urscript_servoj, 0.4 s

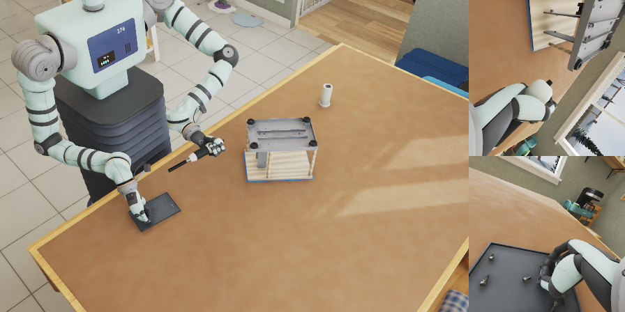R joints -1 12 -14 108 6 -73 90, 438 -230 759, 27 26 -93, 75 -66 4, 0, tips 16 34 88, 17 45 90, 5 37 53. L joints 66 27 -93 100 129 100 71, 532 19 950, 89 -17 43, -44 -5 90, 0, tips 31 -54 86, 16 -29 63, 5 -27 61. Torso joints 281. Base. Camera 1162 -674 1892, -44 54 -72, 77 64 1
servoj([-0.0183, 0.2151, -0.2428, 1.8768, 0.0988, -1.2673, 1.5655]) # right
rq_move(255) # right
set_thumb([0.016, 0.034, 0.088]) # right
set_index([0.017, 0.045, 0.090]) # right
set_middle([0.005, 0.037, 0.053]) # right
servoj([1.1480, 0.4704, -1.6187, 1.7390, 2.2452, 1.7513, 1.2310]) # left
rq_move(255) # left
set_thumb([0.031, -0.054, 0.086]) # left
set_index([0.016, -0.029, 0.063]) # left
set_middle([0.005, -0.027, 0.061]) # left
set_torso([0.281])
set_base([0.000, 0.000, 0.0000])

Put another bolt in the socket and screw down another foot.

servoj([-0.0152, 0.2346, -0.2427, 1.8742, 0.1287, -1.2559, 1.5465]) # right
set_thumb([0.015, 0.037, 0.088]) # right
set_index([0.017, 0.042, 0.089]) # right
servoj([1.1491, 0.4570, -1.6105, 1.7188, 2.2738, 1.7274, 1.2308]) # left
set_thumb([0.028, -0.063, 0.080]) # left
set_index([0.018, -0.038, 0.041]) # left
set_middle([0.005, -0.039, 0.046]) # left
set_base([0.000, 0.000, 0.0003])
